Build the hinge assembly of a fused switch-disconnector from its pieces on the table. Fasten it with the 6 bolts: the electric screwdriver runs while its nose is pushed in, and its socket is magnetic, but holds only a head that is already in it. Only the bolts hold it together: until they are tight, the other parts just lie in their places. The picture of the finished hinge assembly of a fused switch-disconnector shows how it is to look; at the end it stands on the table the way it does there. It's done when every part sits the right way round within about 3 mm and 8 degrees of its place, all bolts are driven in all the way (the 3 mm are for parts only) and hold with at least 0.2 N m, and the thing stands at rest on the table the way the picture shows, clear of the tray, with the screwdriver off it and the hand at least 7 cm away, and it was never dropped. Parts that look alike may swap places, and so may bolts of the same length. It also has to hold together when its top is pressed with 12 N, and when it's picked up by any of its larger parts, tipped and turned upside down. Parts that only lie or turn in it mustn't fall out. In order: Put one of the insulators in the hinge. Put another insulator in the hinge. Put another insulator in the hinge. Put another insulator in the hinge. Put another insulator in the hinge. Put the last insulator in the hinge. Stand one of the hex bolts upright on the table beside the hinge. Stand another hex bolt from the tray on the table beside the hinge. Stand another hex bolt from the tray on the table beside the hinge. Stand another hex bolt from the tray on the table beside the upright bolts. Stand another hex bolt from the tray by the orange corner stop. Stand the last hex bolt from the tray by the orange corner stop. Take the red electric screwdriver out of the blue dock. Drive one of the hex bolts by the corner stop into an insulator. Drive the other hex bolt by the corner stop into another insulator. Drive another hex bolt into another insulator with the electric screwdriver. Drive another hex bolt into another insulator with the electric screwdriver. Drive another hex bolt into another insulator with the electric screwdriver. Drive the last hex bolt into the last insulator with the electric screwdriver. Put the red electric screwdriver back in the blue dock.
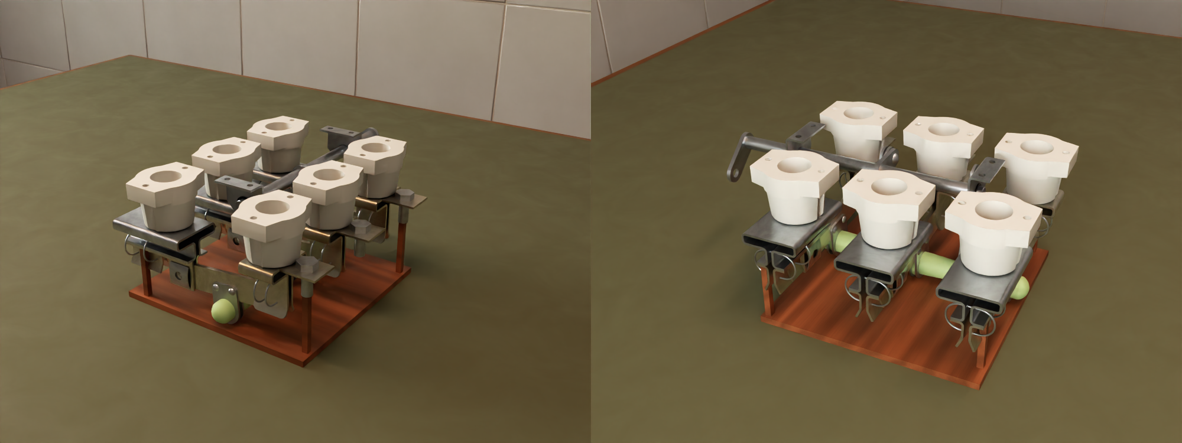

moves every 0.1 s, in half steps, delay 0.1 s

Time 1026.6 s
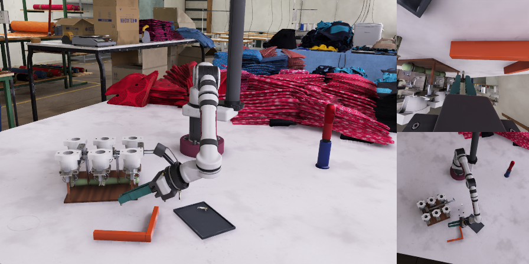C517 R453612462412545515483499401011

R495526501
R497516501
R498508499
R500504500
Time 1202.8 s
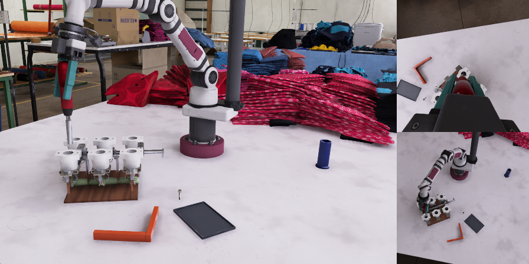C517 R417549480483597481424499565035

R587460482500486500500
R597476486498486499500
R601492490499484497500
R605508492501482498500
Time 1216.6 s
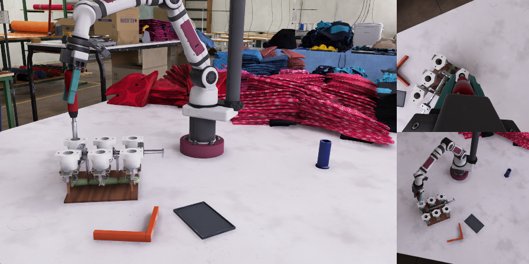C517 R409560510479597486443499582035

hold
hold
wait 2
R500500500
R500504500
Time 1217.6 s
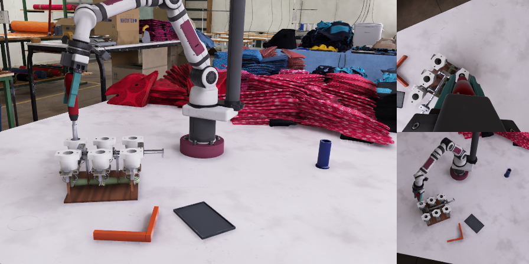C517 R409563510479597486443499582035

R500514500
R500512500
R500512500
hold
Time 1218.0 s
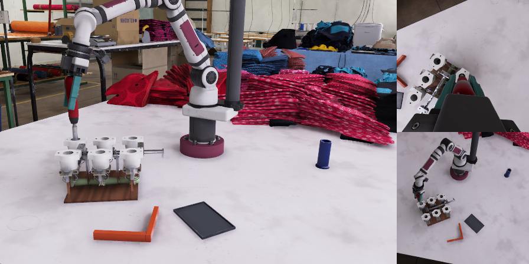C517 R409565510479597486443499582035

hold
R500510500
hold
hold
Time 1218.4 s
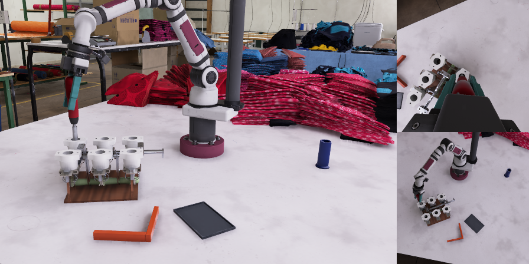C517 R409565510479597486443499582035

hold
hold
R499508497
hold
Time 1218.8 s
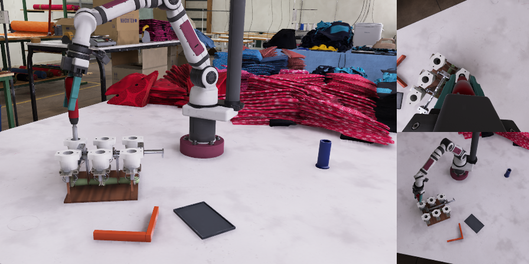C517 R409565510479597486443499582035

hold
R500508500
hold
hold
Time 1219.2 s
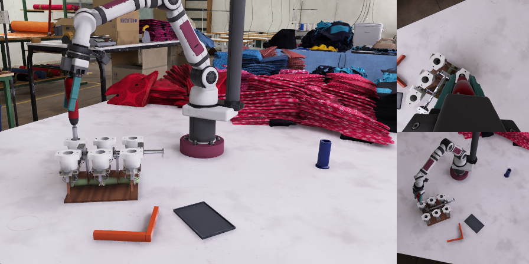C517 R409566510479597486443499582035

hold
R498508499
hold
hold
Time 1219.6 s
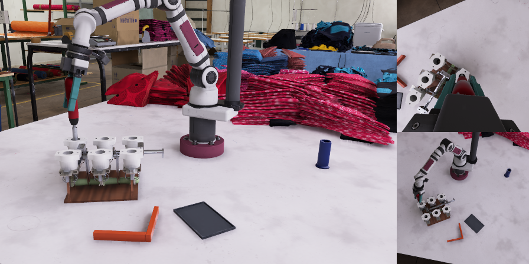C517 R409566510479597486443499582035

hold
hold
R500506500
hold
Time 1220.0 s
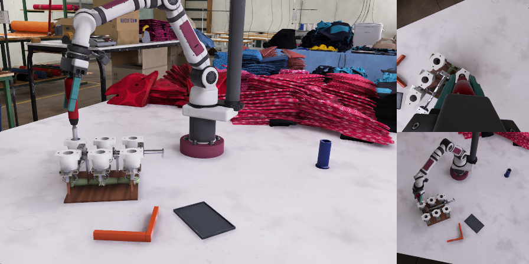C517 R409566510479597486443499582035

R500506500
hold
R500508500
hold
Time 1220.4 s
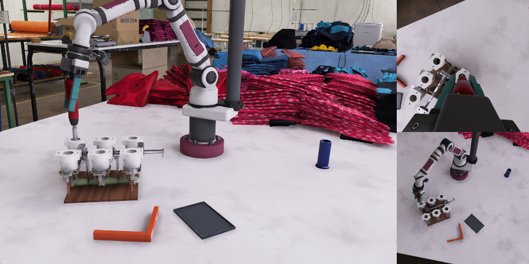C517 R409566510479597486443499582035

hold
hold
hold
hold
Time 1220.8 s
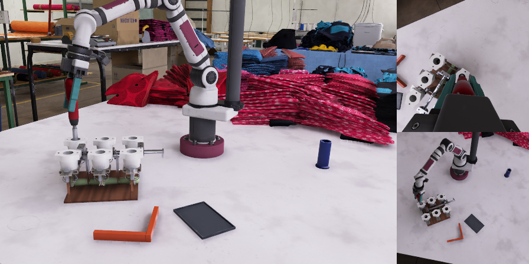C517 R409566510479597486443499582035

hold
hold
hold
R500508500
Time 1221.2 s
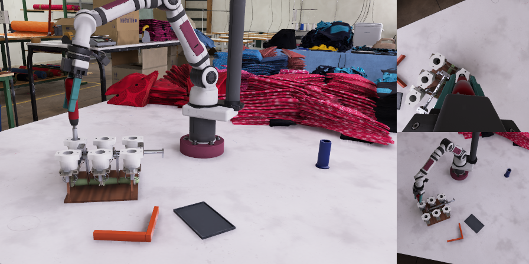C517 R409566510479597486443499582035

hold
hold
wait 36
R500490500
R500464500
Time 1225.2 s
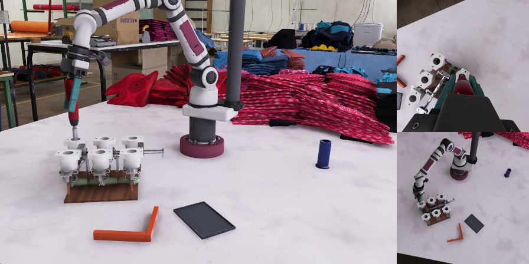C517 R409566510479597486443499582035

R501440498
R504422498500502500500
R529440487501504494500
R568472471504506486500
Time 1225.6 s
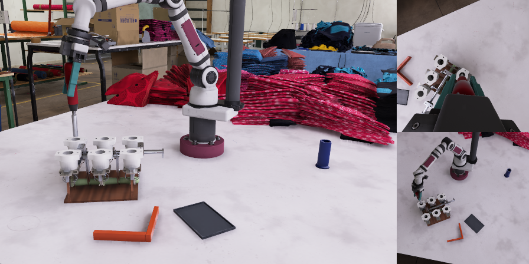C517 R410553509479597486443499582035

R595494461506506482500
R604504462508506479500
R604506462509508477500
R601504463508510479500
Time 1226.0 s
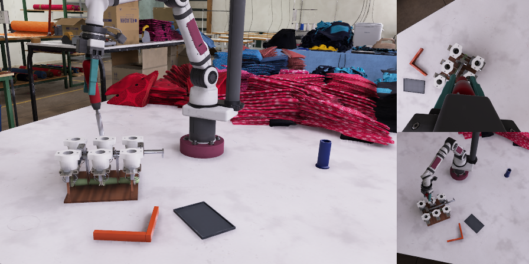C517 R430552502491599492448502585035

R602502458508510482500
R601502451510510483500
R601504448511510486500
R603508456511510486500
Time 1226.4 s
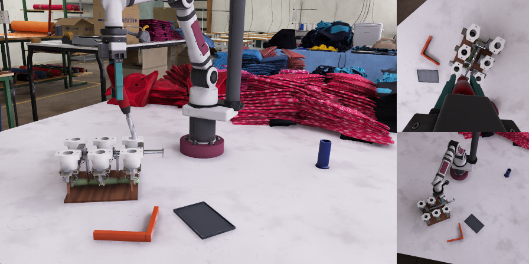C517 R452553492503600500455501589035

R606506463510510487500
R605502467512510488500
R610500472512510491500
R612498476513510494500
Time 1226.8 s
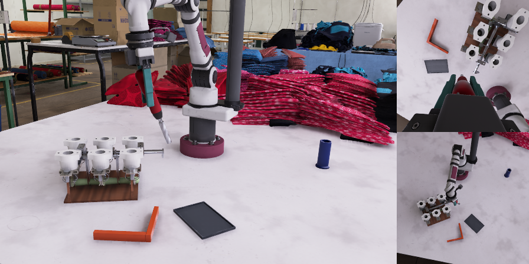C517 R474554484511599508462497592035

R613494481515510495500
R609494488515510495500
R608494494514508497500
R611492501514508499500
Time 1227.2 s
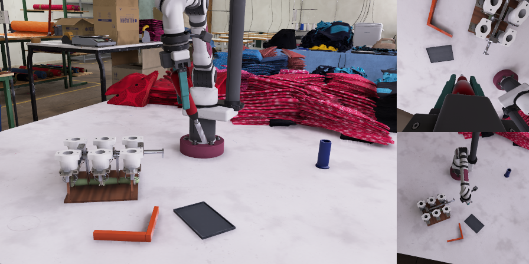C517 R500553480513597519469486594035

R613494506513508501500
R610496514512508503500
R607498519513506505500
R604500525512506507500
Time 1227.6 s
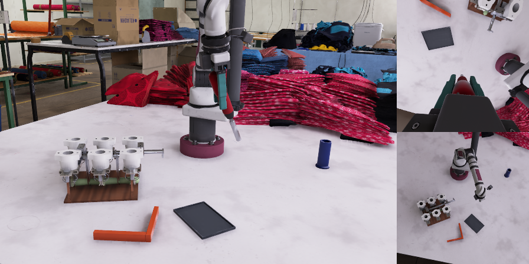C517 R521553483512596526474478594035

R601500534511506509500
R600496543510504511500
R599496549509504512500
R595500552506504513500
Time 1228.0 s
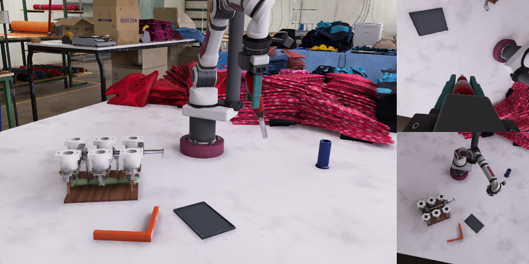C517 R543553490504594533479469593035

R591502559506502513500
R587502565505502515500
R581500571501500517500
R576498575499500518500
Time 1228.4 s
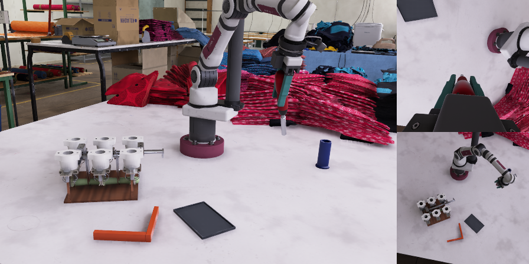C517 R562554503493593536485464592035

R569498580496498519500
R561500585493496519500
R557502588489496519500
R553504587487494518500
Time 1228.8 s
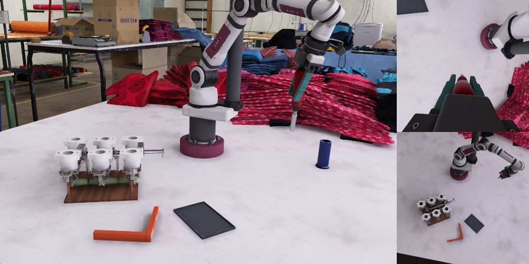C517 R576554520478593530488467594035

R563508577484494511500
R582510558479494504500
R593510551477492500500
R592512552477492496500
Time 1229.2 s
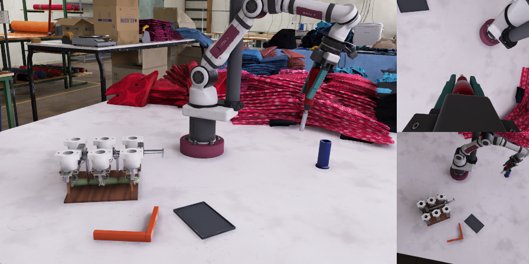C517 R591556535469594515485480597035

R587510557479494492500
R582508558480494490500
R564512549485494491500
R538520530492496493500
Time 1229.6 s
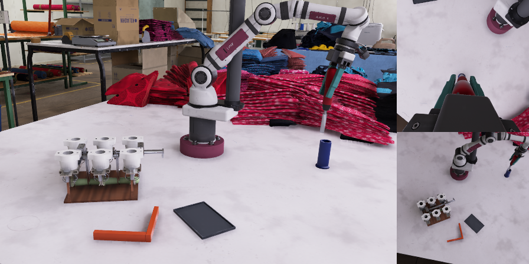C517 R609558547473596498479496598035

R518518513
R506510506499500497500
hold
hold
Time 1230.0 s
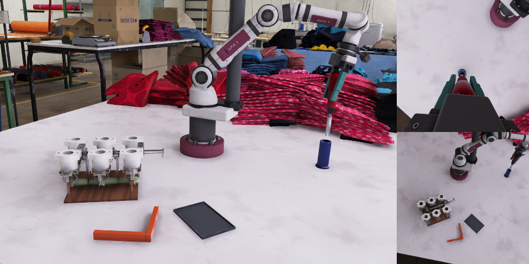C517 R612562549475597495478499598035

hold
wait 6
R500510500
R497530501
R497544501
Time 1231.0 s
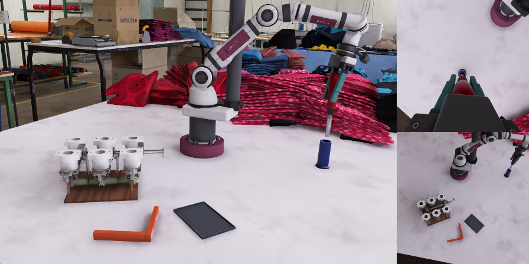C517 R612565549475597495478499598035

R499550502
R499546502
R500538500
R500532500
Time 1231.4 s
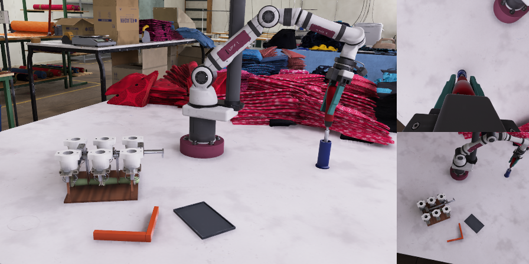C517 R612574549475597495478499598035

R500530500
R500528500
R500530500
R500526500
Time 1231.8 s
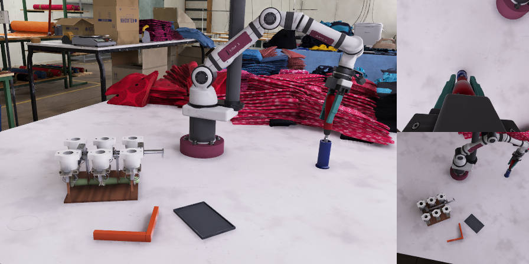C517 R612581549475597495478499598035

R500520500
R500514500
R501510498
R501510498
